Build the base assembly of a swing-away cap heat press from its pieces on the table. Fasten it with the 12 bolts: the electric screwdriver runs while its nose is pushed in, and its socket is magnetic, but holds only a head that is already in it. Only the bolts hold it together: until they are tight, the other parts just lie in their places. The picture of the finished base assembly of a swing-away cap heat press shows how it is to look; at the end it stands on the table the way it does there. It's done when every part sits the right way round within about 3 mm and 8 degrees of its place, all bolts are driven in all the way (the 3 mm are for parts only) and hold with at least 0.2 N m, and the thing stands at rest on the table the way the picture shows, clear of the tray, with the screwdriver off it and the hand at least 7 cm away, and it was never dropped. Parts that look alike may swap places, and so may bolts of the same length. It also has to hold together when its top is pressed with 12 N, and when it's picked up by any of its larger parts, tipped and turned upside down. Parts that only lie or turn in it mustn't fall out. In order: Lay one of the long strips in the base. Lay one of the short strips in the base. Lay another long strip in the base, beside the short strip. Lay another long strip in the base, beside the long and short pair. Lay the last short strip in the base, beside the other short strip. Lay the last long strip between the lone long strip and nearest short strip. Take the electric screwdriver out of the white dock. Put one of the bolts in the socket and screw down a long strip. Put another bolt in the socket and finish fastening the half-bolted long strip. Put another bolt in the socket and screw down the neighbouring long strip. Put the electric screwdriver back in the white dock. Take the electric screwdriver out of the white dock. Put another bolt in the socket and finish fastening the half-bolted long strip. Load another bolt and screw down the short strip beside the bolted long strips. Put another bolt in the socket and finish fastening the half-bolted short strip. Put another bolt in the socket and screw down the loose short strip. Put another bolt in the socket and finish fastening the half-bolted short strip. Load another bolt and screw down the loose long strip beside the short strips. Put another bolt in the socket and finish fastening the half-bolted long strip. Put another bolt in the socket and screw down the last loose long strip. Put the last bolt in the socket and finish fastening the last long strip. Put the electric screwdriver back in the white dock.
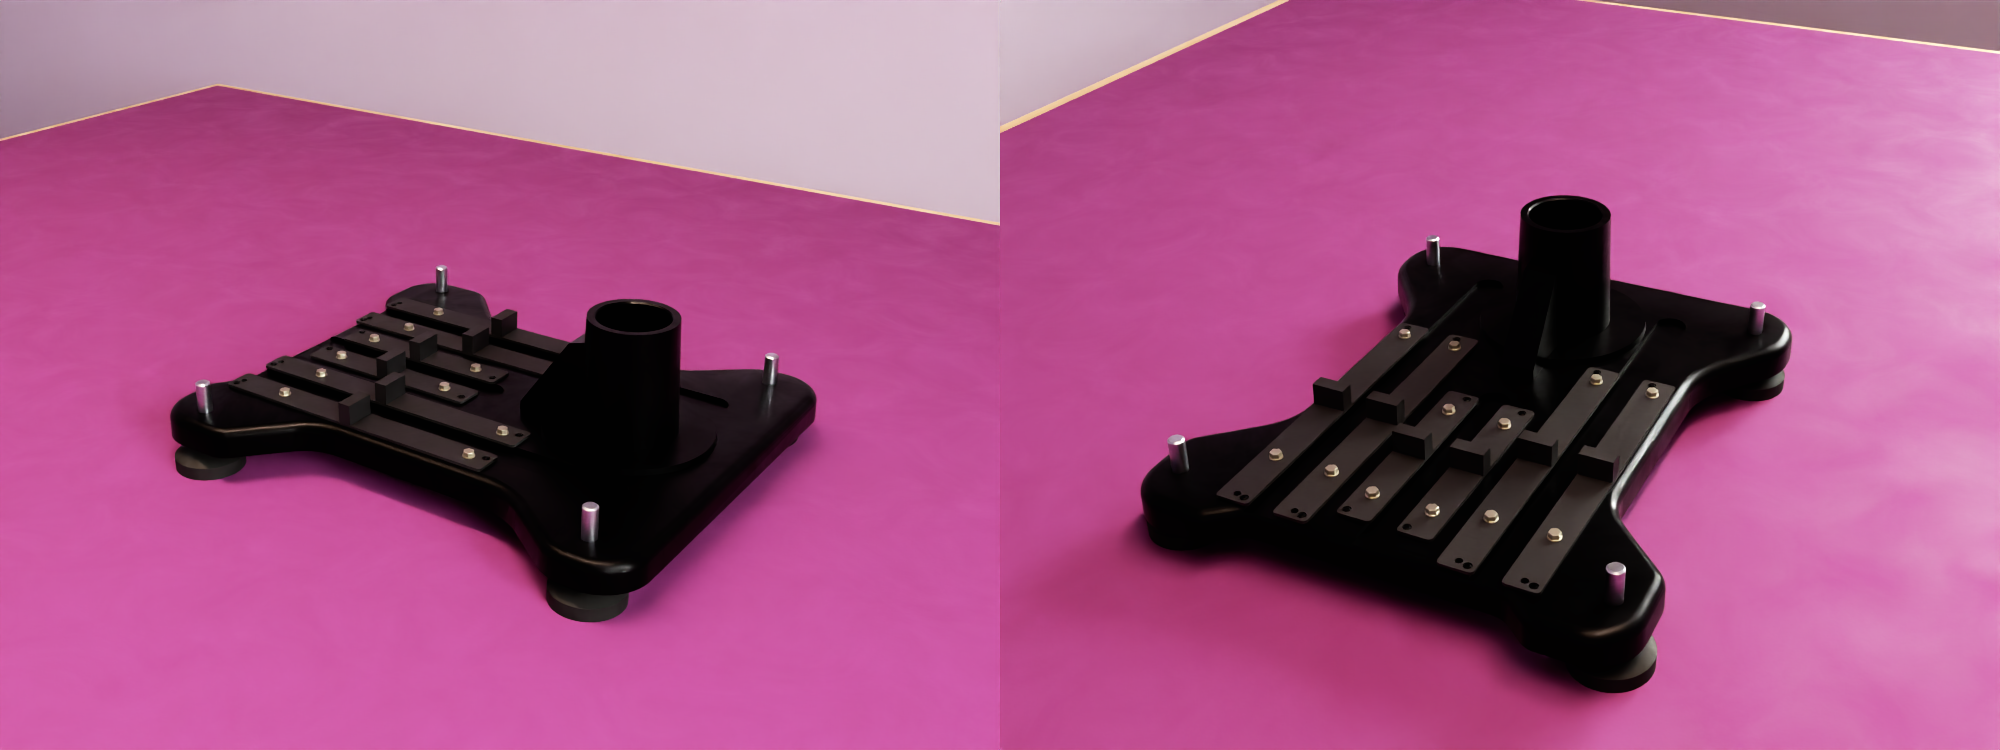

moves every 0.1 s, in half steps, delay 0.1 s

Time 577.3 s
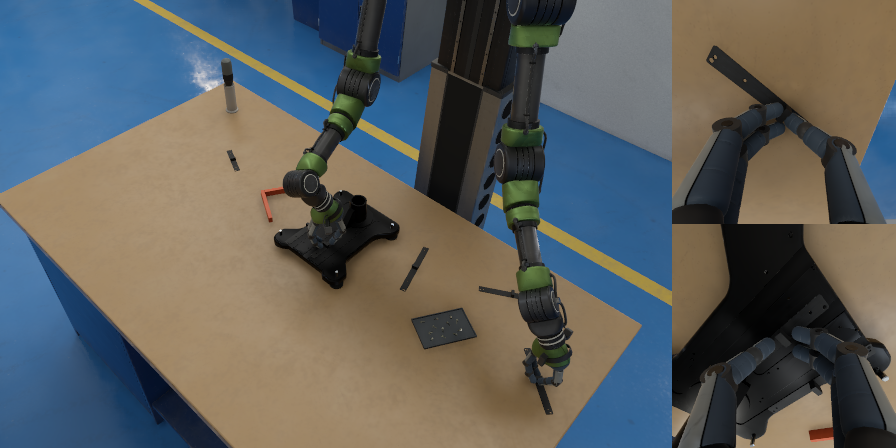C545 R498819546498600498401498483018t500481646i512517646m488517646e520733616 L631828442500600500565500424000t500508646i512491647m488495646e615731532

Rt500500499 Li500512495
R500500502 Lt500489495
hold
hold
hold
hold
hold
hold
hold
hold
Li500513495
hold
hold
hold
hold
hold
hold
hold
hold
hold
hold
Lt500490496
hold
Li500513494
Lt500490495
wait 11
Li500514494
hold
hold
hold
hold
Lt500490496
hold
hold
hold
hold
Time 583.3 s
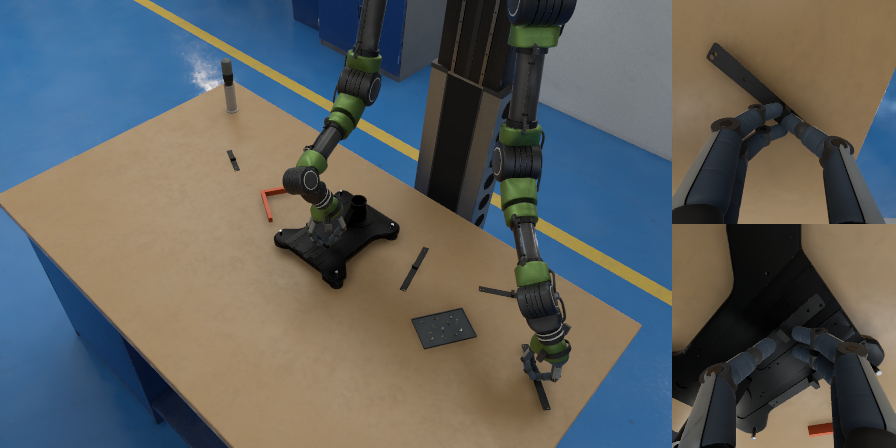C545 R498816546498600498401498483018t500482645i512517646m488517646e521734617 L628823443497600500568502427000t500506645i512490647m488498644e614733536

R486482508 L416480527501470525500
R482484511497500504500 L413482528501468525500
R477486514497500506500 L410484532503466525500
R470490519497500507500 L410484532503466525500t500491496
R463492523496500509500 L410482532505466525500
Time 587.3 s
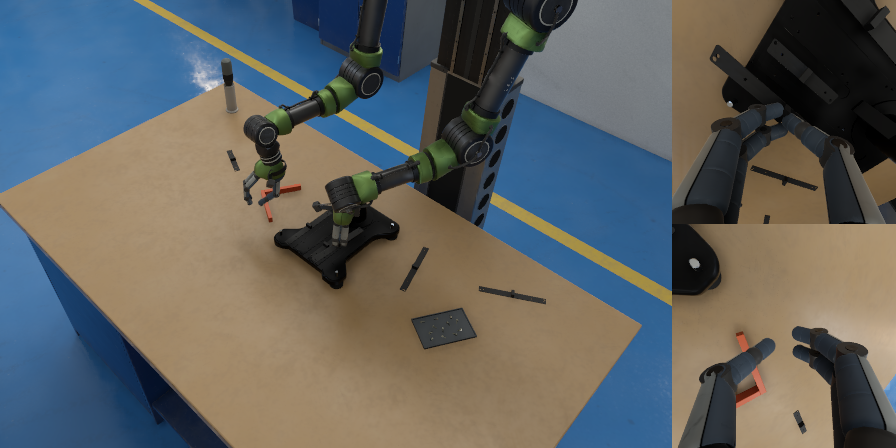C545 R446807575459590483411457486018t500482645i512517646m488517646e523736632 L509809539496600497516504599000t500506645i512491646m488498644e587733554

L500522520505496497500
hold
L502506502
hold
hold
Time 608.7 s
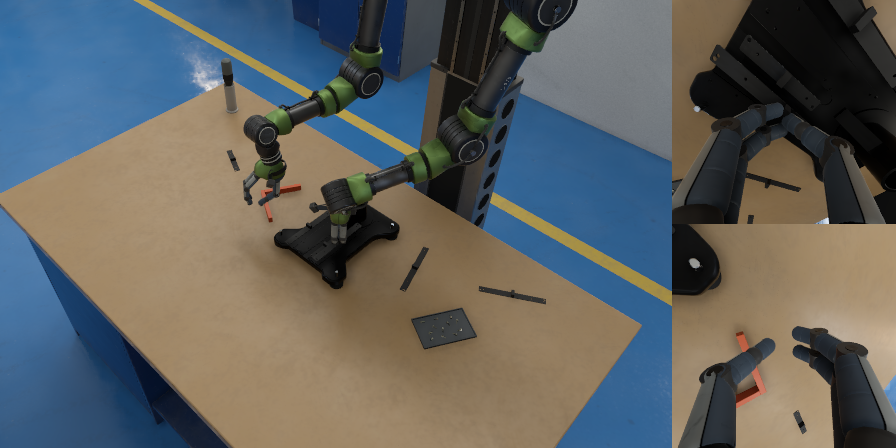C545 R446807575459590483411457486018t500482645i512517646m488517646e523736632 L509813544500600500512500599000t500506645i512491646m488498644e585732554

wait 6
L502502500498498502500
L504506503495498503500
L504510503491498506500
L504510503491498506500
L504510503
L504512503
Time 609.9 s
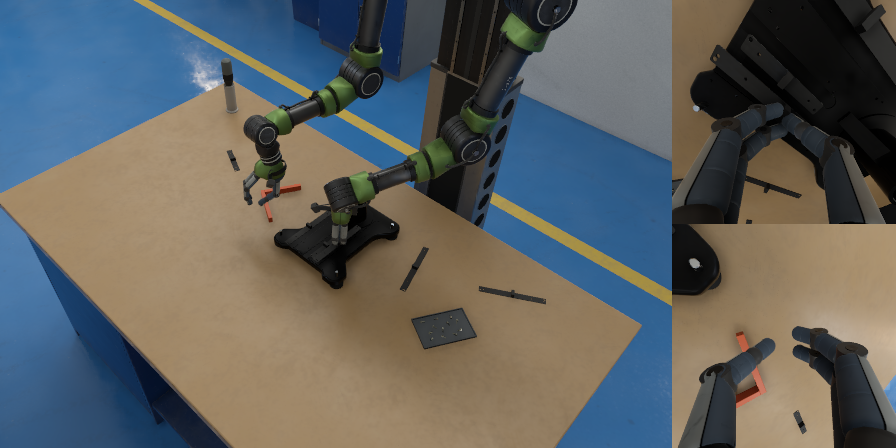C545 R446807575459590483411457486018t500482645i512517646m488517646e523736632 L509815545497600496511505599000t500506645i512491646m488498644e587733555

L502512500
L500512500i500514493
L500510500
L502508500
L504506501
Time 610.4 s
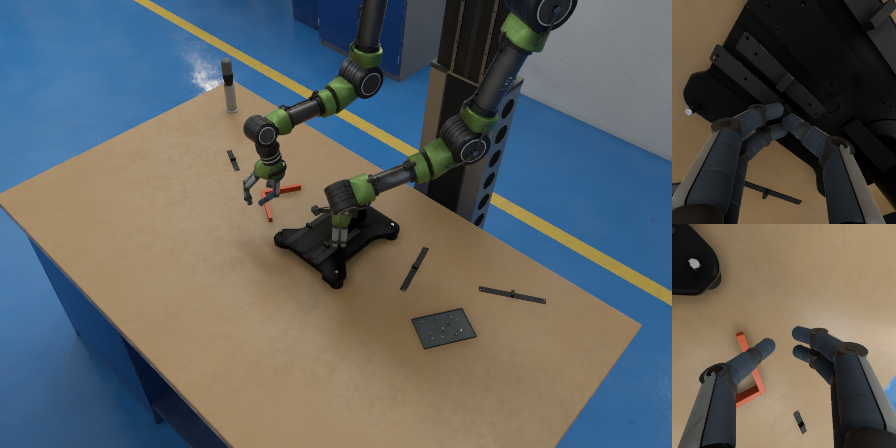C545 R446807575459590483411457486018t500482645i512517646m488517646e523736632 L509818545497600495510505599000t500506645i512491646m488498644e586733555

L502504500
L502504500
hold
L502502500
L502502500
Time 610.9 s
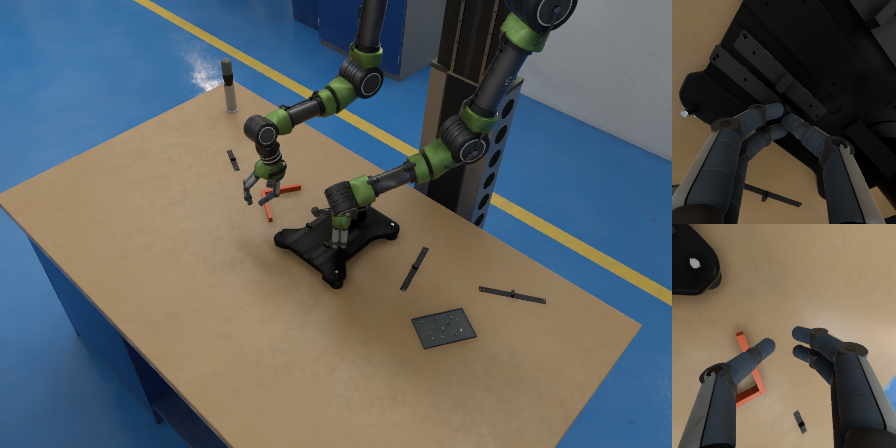C545 R446807575459590483411457486018t500482645i512517646m488517646e523736632 L509819545497600495510505599000t500506645i512491646m488498644e586733555

L502502500
L502504500
hold
L502498500
hold
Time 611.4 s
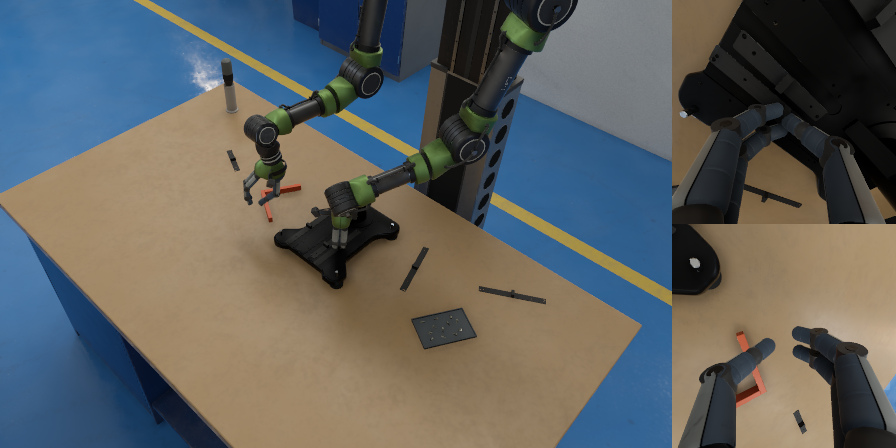C545 R446807576459590483411457486018t500482645i512517646m488517646e523736632 L509820545497600495510505599000t500506645i512491646m488498644e586733555

hold
hold
hold
hold
hold
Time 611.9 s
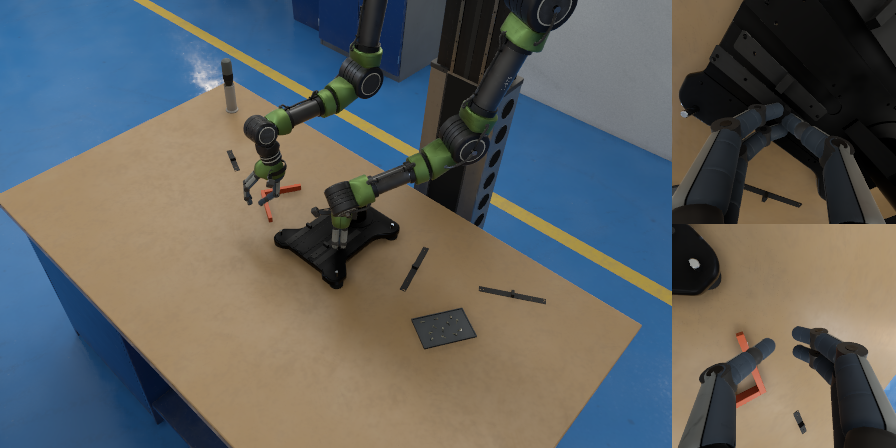C545 R446807575459590483411457486018t500482645i512517646m488517646e523736632 L509819545497600495510505599000t500506645i512491646m488498644e586733555

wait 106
Li500515493
hold
hold
hold
hold
hold
hold
hold
hold
hold
hold
hold
hold
hold
hold
hold
hold
hold
hold
hold
hold
hold
hold
hold
hold
hold
hold
hold
hold
hold
hold
hold
hold
hold
hold
hold
hold
hold
hold
hold
hold
hold
hold
hold
hold
hold
hold
hold
hold
hold
hold
hold
hold
hold
hold
hold
hold
hold
hold
hold
hold
hold
hold
hold
hold
hold
hold
hold
hold
hold
hold
hold
hold
hold
hold
hold
hold
hold
hold
hold
hold
hold
hold
hold
hold
hold
hold
Lt500494497i500511495m500503499
Lt500498499i500504498m500501499
Lt500501500i500499500m500499500
Lt500502500i500498500m500497500
Lt500503500i500497500m500496500
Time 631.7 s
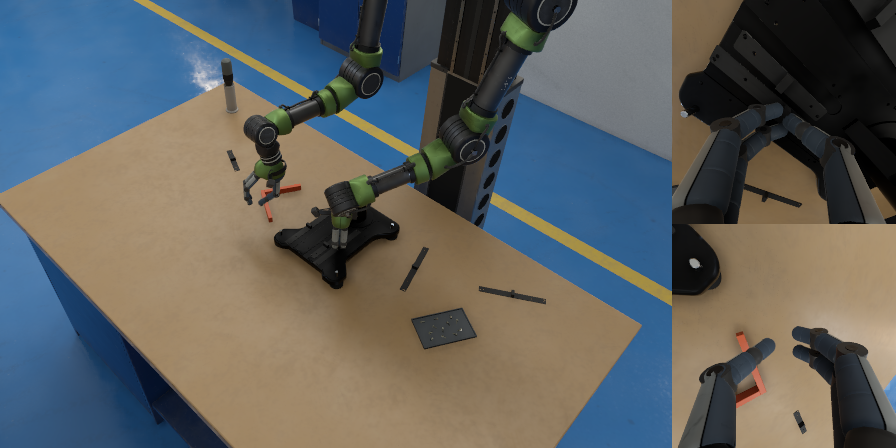C545 R446807575459590483411457486018t500482645i512517646m488517646e523736632 L509819545497600495510505599000t500507645i512490646m488498644e586733555

Lt500504500i500496500m500495500
Lt500510500i500492500m500490502
Lt500511500m500490502
Lt500511500i500497500m500492502
Lt500508500m500495501
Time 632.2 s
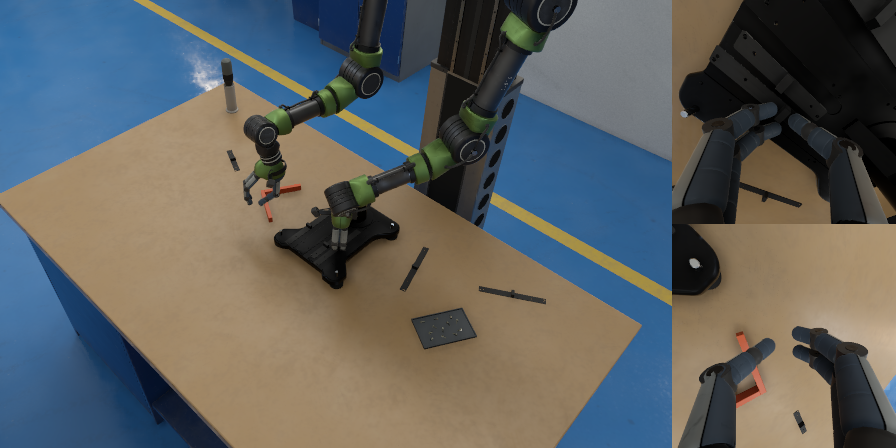C545 R446807575459590483411457486018t500482645i512517646m488517646e523736632 L509819545497600495510505599013t500516645i512483646m488489645e586733555

Lm500497501
Li500501500
Lt500501501
Lt500500501
Lt500499501
Lt500498500
Lt500497500
Lt500497500
Lt500497500
hold
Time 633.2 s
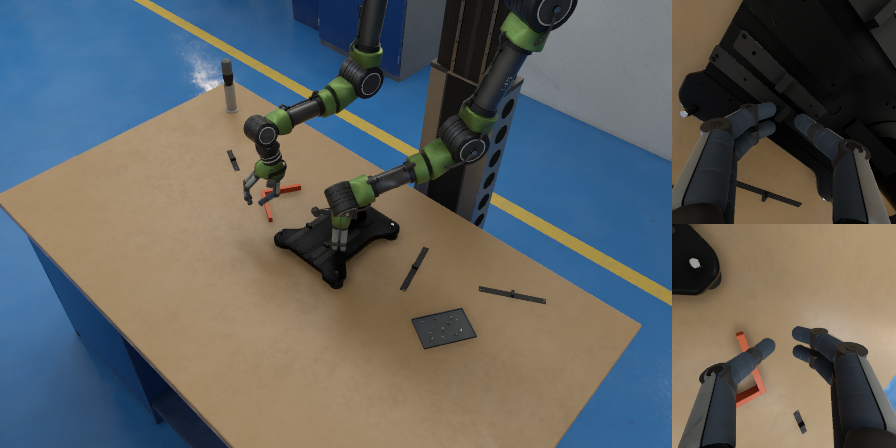C545 R446807575459590483411457486018t500482645i512517646m488517646e523736632 L509819545497600495510505599019t500520645i512483646m488484646e586733555

Lt500498500
hold
L502500500
hold
hold
hold
hold
hold
Lt500501500
hold
hold
hold
hold
hold
hold
hold
hold
hold
Lt500500501
hold
hold
hold
Lt500501500
hold
hold
hold
hold
hold
hold
hold
hold
hold
Lt500501500
hold
hold
hold
hold
hold
hold
hold
hold
hold
hold
hold
Lt500501501
hold
hold
hold
hold
hold
hold
hold
hold
hold
hold
Lt500502500
hold
hold
hold
hold
hold
hold
hold
hold
hold
hold
hold
hold
hold
Lt500501501
hold
hold
hold
hold
hold
hold
hold
hold
Lt500501500
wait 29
Lt500501501
hold
hold
hold
hold
hold
hold
hold
Lt500502500
hold
hold
hold
hold
hold
hold
hold
hold
hold
hold
Lt500501500
hold
hold
Lt500501501
hold
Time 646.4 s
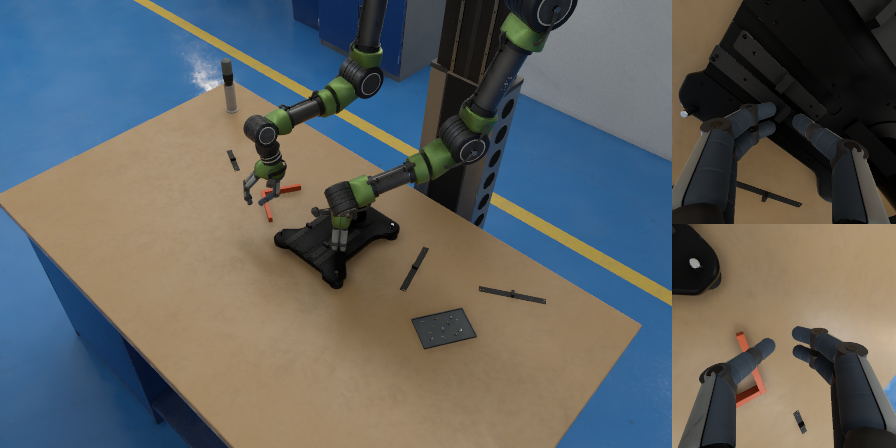C545 R446807575459590483411457486018t500482645i512517646m488517646e523736632 L509819545497600495510505599018t500518645i512483646m488484646e586733555

hold
hold
hold
hold
hold
hold
hold
hold
hold
hold
hold
hold
hold
hold
hold
hold
Lt500501500
hold
hold
hold
hold
hold
hold
hold
hold
hold
hold
hold
hold
hold
Lt500501501
hold
hold
hold
hold
hold
hold
Lt500501500
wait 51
L502494500
L502478498
L501464494
L503458486502498500500
L507462473502494500500t500503500i500497500m500496500
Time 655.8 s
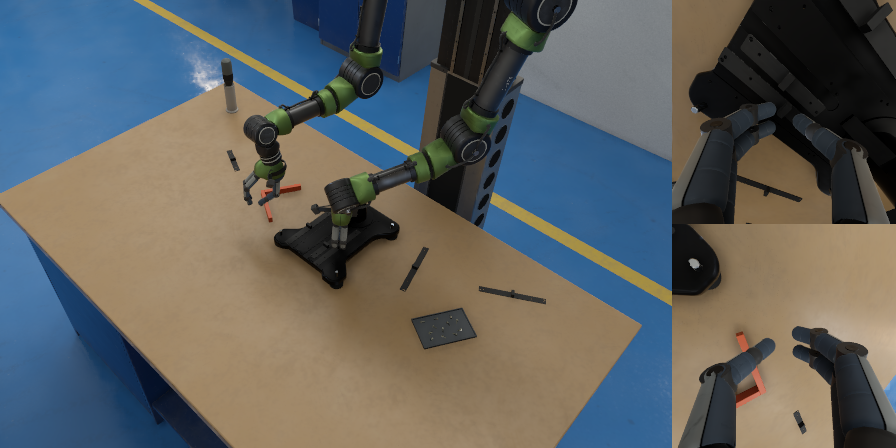C545 R446807575459590483411457486018t500482645i512517646m488517646e523736632 L509815544497600495510505599019t500519646i512483646m488484646e587733555

L511468453504492499500
L517474430506488499500
L527476411508486501500
L541482400508482501500
L554486396508480501500
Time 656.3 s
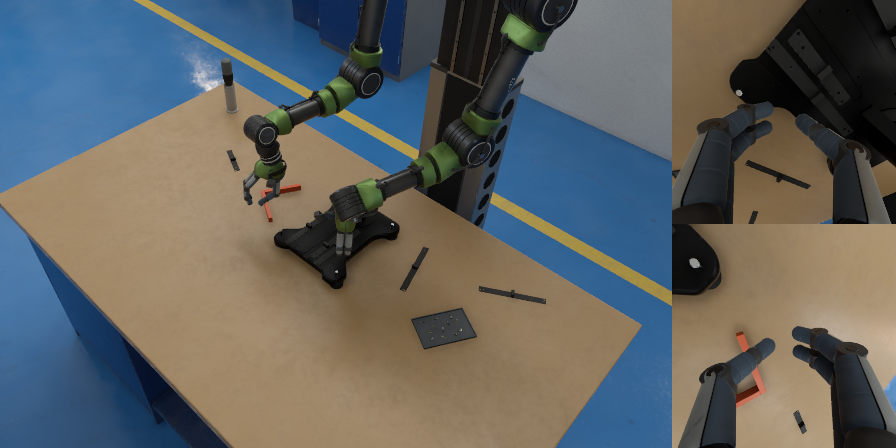C545 R446807575459590483411457486018t500482645i512517646m488517646e523736632 L512809530496600500502501600025t500522646i512480646m488480646e588733552

L571494406506480501500
L586504423506482501500
L599514450504484501500
L607522484500488498500
L611528517499490496500
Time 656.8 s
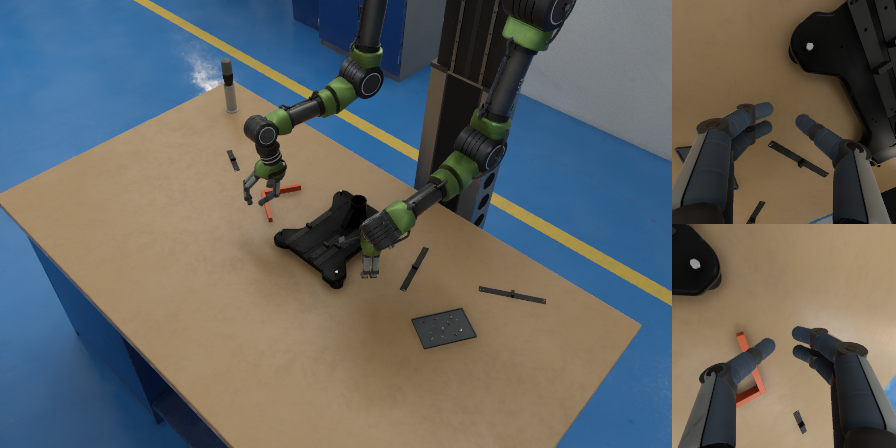C545 R446807575459590483411457486018t500482645i512517646m488517646e523736632 L529809513495600504488495599025t500522646i512480647m488480646e595734549

L608530543
L603528558497496495500
L597524565495498495500
L587520567
L576516561497500495500
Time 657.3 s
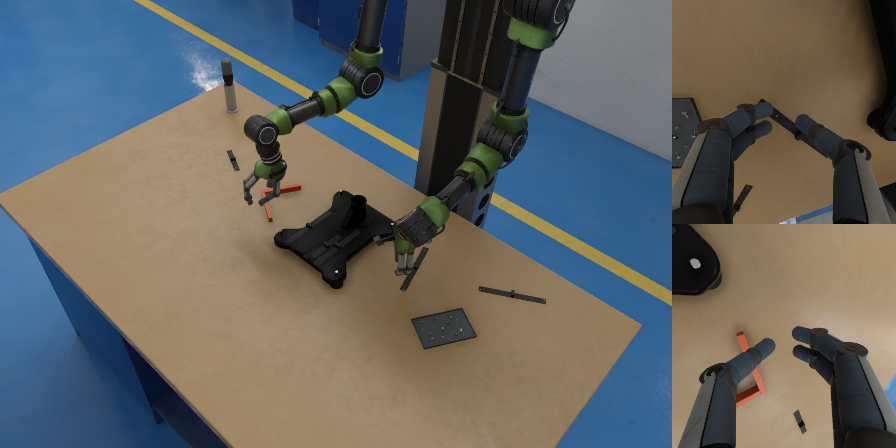C545 R446807575459590483411457486018t500482645i512517646m488517646e523736632 L552816523498600502484498599025t500522646i512480647m488480646e612737563

L561514552
L547512540498500498500
L532514526498500498500
L519516516
L511514508
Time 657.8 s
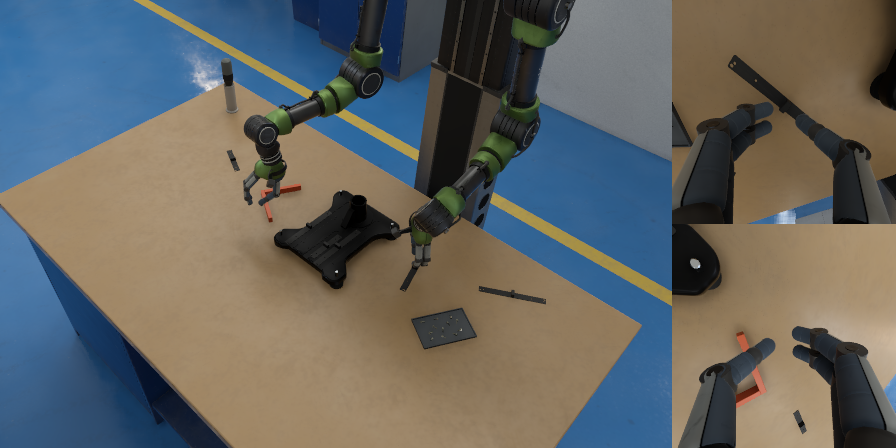C545 R446807575459590483411457486018t500482645i512517646m488517646e522736632 L563819532500600501484499599025t500522646i512480647m488480646e622736574

L506510503
hold
hold
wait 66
L502502502t500497499i500501500m500501500
L502506502t500491497i500506498m500505498
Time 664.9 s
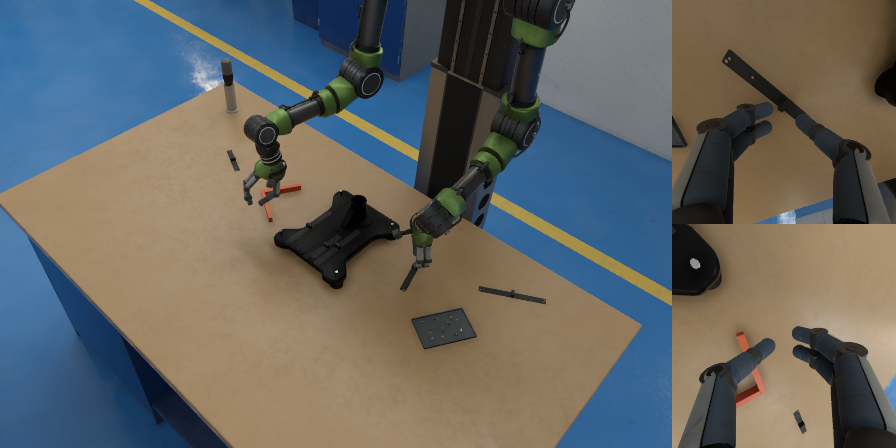C545 R446807575459590483411457486018t500482645i512517646m488517646e522736632 L564821533500600501484500599025t500522646i512480647m488480646e623736574

L502510502t500485495i500511497m500510497
L502512500t500483493i500514495m500513496
L504514501t500489495i500510497
L504514501t500510504i500493503m500494503
L504514503
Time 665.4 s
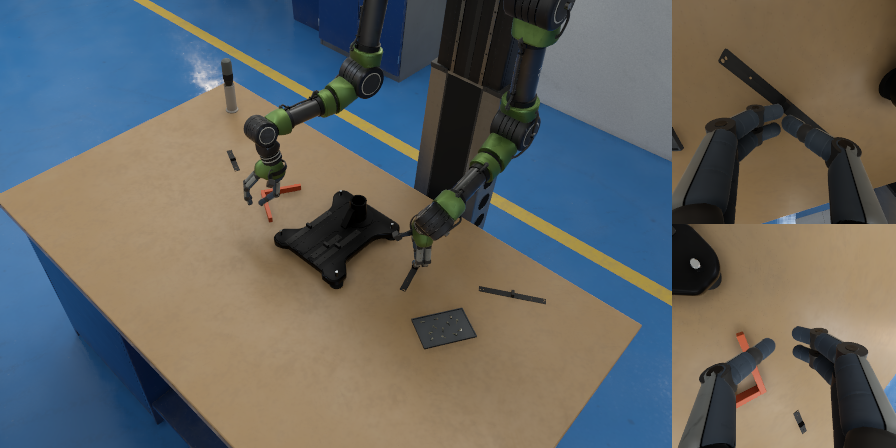C545 R446807575459590483411457486018t500482645i512517646m488517646e522736632 L564823533500600501484499599000t500505639i512492643m488491643e622736574

L502512502
L502512502t500506502m500496501
L502512500
L500512500
L500510500
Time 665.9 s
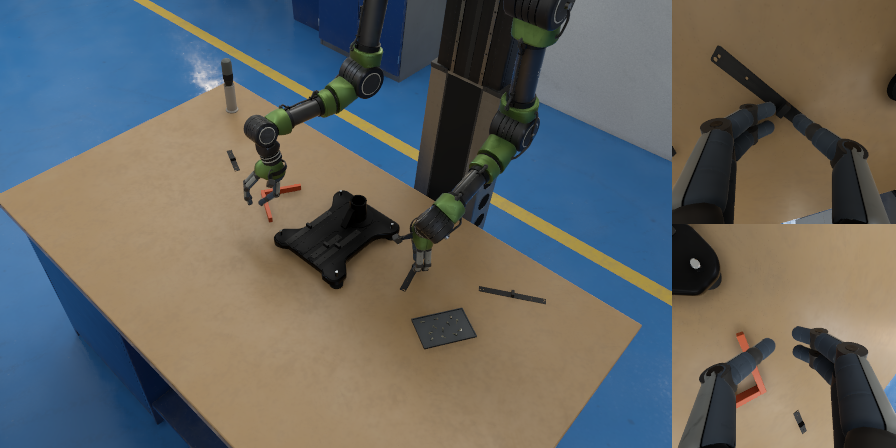C545 R446807575459590483411457486018t500482645i512517646m488517646e522736632 L565826533500600501484499599019t500519645i512482647m488482647e622736573

L500508500
L502506502
L502506500
hold
L500504500
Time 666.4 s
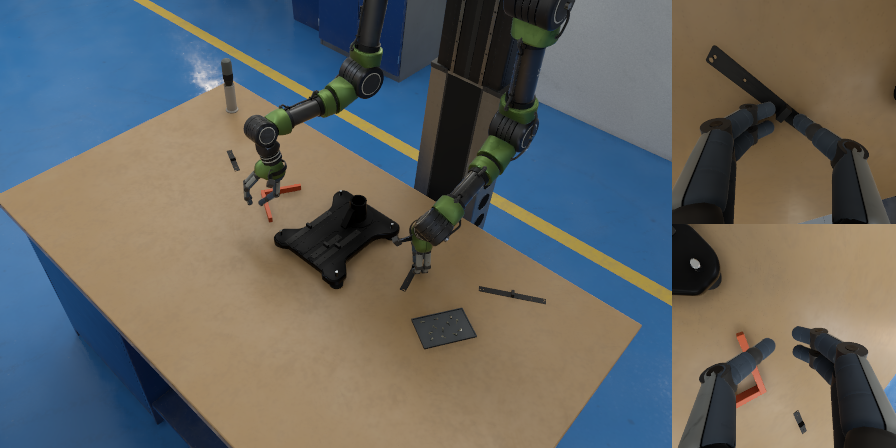C545 R446807575459590483411457486018t500482645i512517646m488517646e522736632 L565828533500600501484499599020t500519645i512482647m488482647e621736573

L500504500
L502500500
hold
hold
Li500499500
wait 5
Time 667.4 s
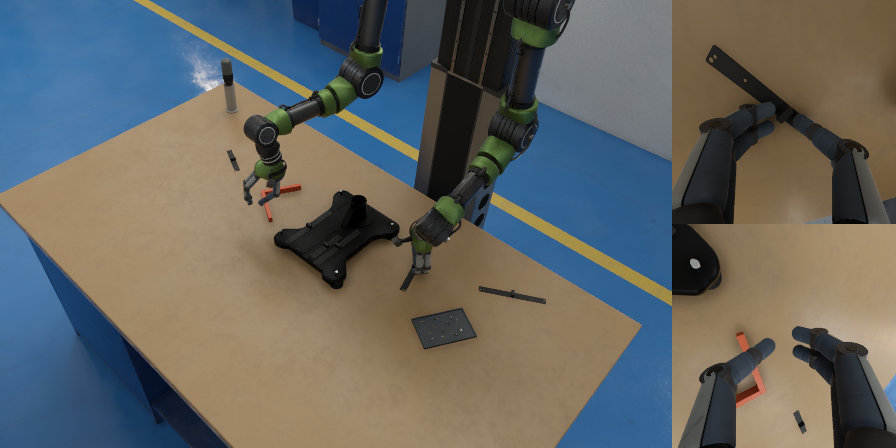C545 R446807575459590483411457486018t500482645i512517646m488517646e522736632 L565828533500600501484499599020t500519645i512482646m488482647e621736572

hold
hold
Lt500495500i500505500m500505500
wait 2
L500500502t500495500i500505500m500505500
Lt500495500i500505500m500505500
Lt500495500i500505500m500505500
Lt500495500i500505500m500505500
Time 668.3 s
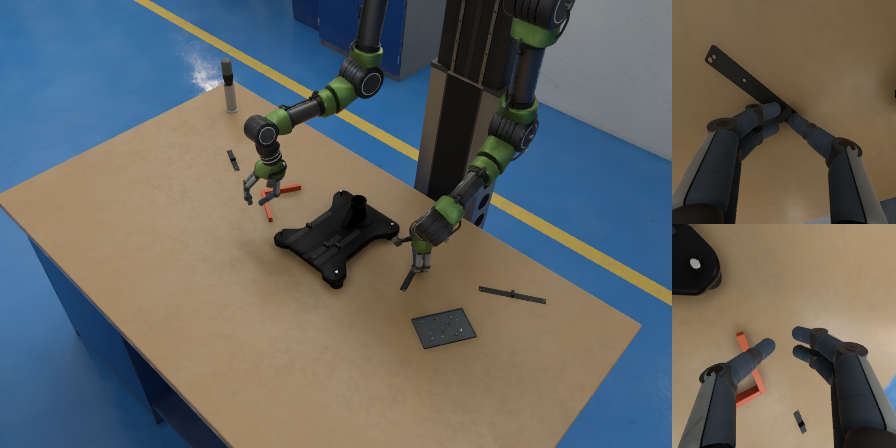C545 R446807575459590483411457486018t500482645i512517646m488517646e522736632 L565828533500600501484499599007t500513645i512488647m488489647e621736572

L502498500t500495500i500501500m500505500
Lt500499499i500501499m500501499
L502500500t500494497i500505498m500503498
Lt500491495i500510496m500506497
Lt500489494i500511495m500507496
